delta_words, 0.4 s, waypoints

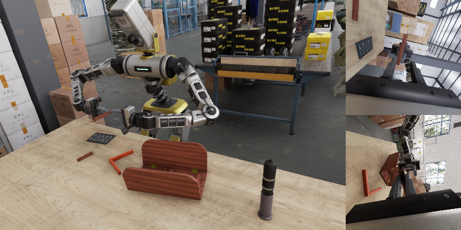R -394 483 1102, 86 9 -51, 10 -100 0, 12. L -334 472 1038, -86 0 51, 0 -100 0, 36. Base. Camera 1462, -4 43 90, 100 10 0

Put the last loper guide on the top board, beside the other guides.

R right 23 up 10 near 7 tipright 6 close 12 L tipaway 0 B500500500
